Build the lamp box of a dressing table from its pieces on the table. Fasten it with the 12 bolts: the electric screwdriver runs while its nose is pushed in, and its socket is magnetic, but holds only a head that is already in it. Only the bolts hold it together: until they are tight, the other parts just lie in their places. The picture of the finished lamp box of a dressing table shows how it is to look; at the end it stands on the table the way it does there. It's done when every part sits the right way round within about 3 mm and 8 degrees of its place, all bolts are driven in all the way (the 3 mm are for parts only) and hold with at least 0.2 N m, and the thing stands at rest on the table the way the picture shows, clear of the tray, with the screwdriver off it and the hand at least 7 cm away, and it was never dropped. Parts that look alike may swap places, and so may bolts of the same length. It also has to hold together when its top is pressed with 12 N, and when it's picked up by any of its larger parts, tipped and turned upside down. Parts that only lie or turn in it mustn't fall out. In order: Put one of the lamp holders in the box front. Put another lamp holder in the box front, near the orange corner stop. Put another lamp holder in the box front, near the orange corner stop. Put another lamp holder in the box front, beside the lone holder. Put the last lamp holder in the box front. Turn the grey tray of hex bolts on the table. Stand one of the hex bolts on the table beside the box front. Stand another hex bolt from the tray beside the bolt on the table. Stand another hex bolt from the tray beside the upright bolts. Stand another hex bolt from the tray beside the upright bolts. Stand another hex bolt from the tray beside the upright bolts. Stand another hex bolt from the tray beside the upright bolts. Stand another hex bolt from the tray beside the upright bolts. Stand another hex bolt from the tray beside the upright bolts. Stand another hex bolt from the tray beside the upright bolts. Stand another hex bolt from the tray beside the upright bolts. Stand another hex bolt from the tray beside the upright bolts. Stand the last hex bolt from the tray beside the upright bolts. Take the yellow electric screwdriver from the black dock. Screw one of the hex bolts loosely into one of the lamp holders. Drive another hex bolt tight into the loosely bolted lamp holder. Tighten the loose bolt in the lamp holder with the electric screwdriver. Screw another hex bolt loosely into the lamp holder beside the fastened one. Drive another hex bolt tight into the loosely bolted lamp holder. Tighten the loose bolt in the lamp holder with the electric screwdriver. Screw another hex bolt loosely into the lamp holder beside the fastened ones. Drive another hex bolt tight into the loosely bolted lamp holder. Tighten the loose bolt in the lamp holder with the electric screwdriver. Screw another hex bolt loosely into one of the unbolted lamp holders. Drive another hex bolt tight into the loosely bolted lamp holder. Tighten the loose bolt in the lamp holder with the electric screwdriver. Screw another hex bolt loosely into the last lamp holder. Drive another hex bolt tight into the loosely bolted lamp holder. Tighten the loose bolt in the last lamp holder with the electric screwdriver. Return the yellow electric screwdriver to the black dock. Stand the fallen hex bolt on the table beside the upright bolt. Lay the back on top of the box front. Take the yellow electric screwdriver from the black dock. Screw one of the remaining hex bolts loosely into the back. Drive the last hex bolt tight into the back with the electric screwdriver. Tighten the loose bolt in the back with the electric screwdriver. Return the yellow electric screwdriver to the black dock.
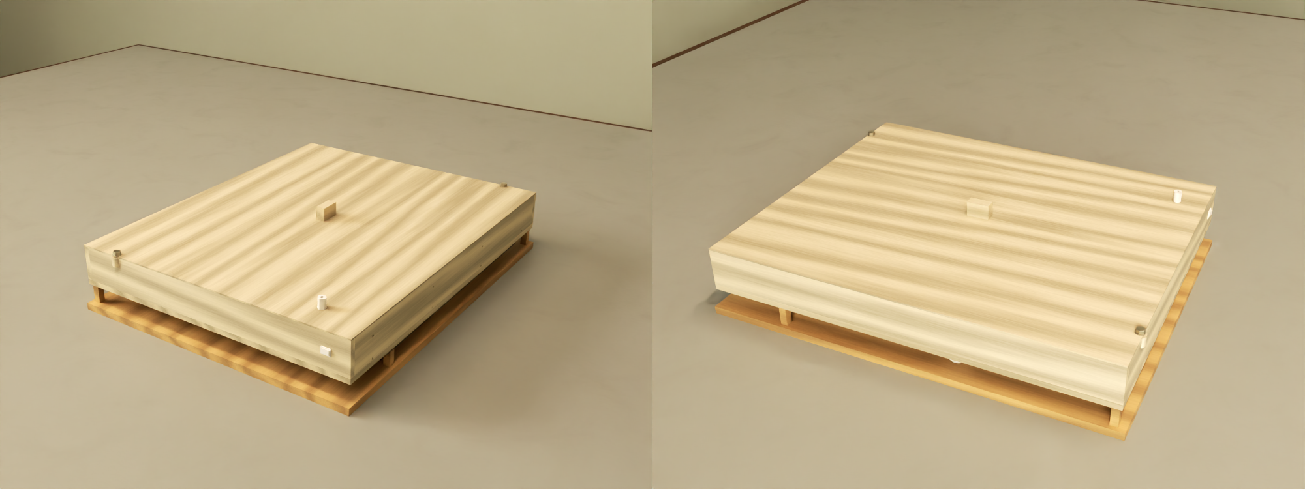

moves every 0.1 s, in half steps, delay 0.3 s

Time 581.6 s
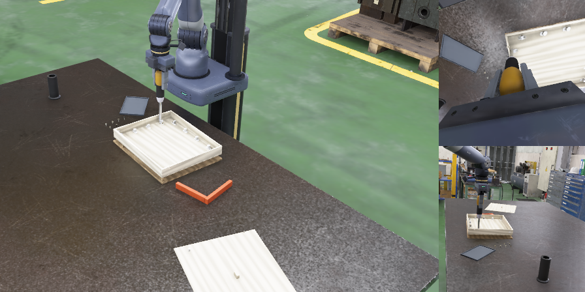C533 R459723693500600500572500431036e476625766

hold
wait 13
R500500500
R498504500
R498504500
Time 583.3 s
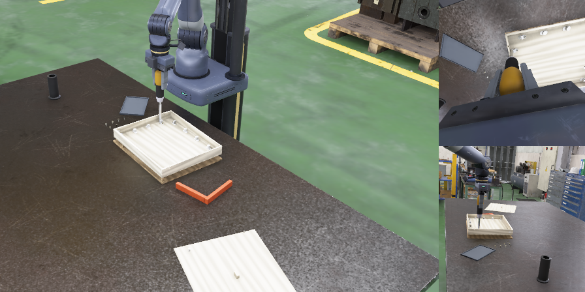C533 R458723693500600500572500431036e476625766

R500504502
hold
hold
hold
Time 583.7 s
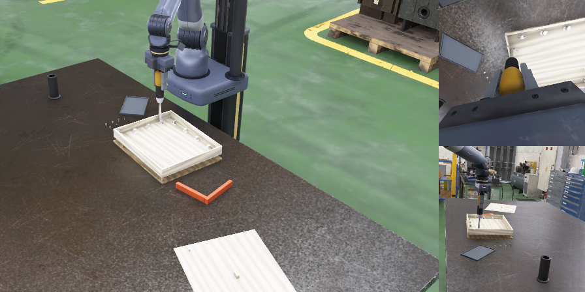C533 R458723692500600501572500431036e476625765

R499508504
R499510504
hold
R500506502
hold
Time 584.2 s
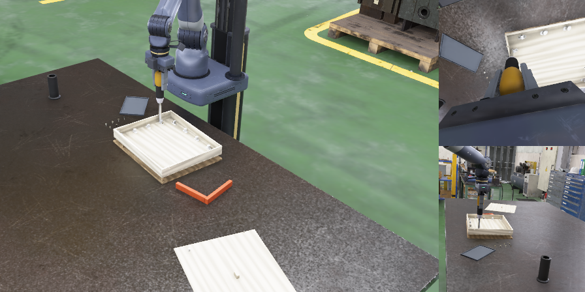C533 R458724692500600500572500431036e476625765

hold
hold
hold
hold
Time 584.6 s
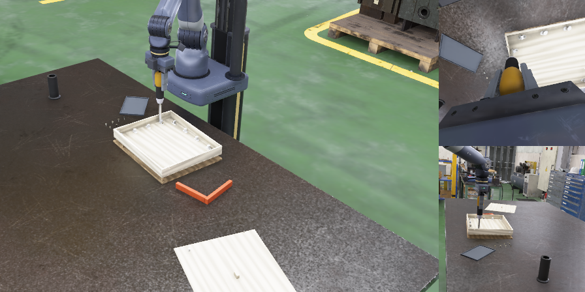C533 R458724692500600500572500431036e476625765

hold
hold
hold
hold
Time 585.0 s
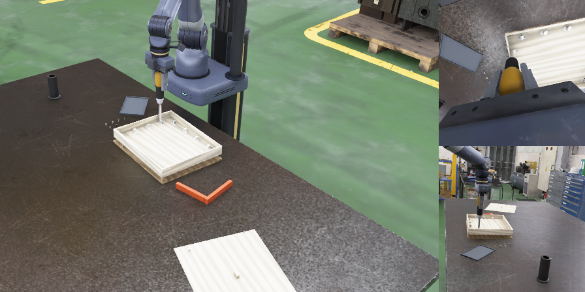C533 R458724692500600500572500431036e476625765

R500504502
R500500502
R500498502
hold
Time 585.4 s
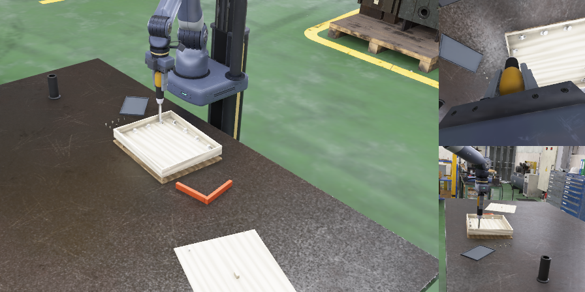C533 R458724692500600500572500431036e476625765

R500500502
hold
hold
hold
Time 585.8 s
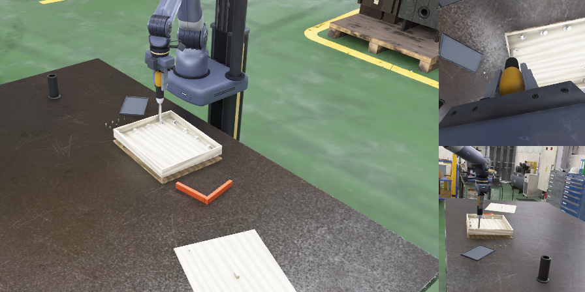C533 R458724692500600500572500431036e476625765

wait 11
R500504502
R500506502
R500508502
R500510502
hold
hold
hold
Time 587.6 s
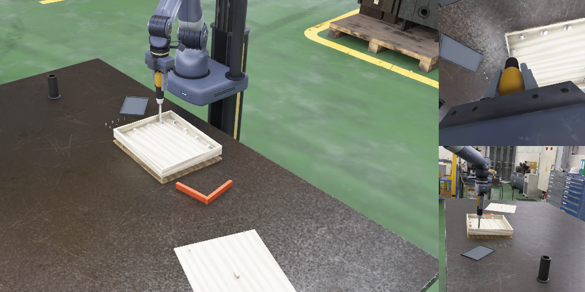C533 R458724692500600500572500431036e476625765

hold
hold
hold
hold
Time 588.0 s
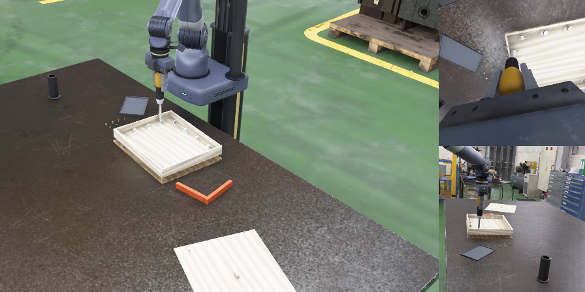C533 R458725692500600500572500431036e476625764

hold
hold
hold
hold
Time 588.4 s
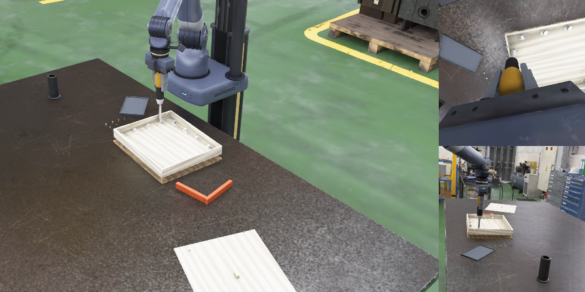C533 R458725692500600500572500431036e476625764

hold
hold
hold
hold
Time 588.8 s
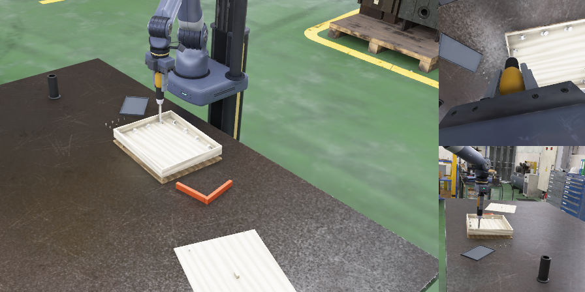C533 R458725692500600500573500431036e476625765

hold
hold
hold
hold
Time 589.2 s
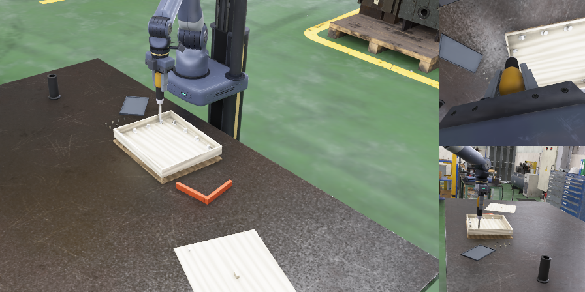C533 R458725692500600500572500431036e476625764

hold
hold
hold
hold
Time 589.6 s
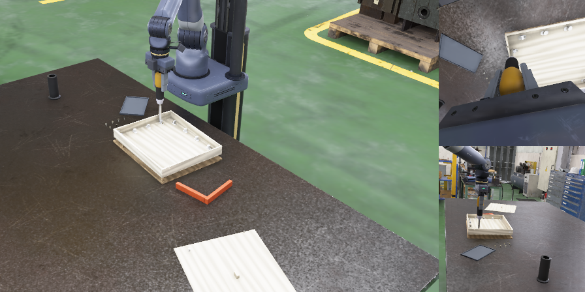C533 R458725692500600500572500431036e476625764

hold
R500502502
R500500502
R500498502
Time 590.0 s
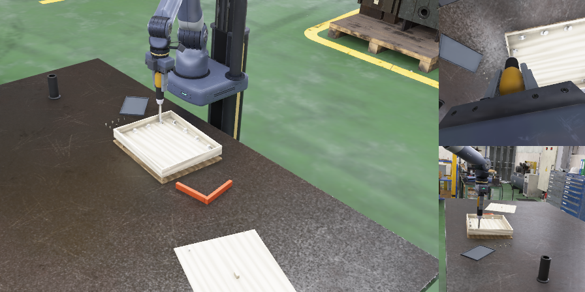C533 R458725692500600500572500431036e476625764

R500496502
R500496502500496500500
R500498502500490500500
R500496502500492500500
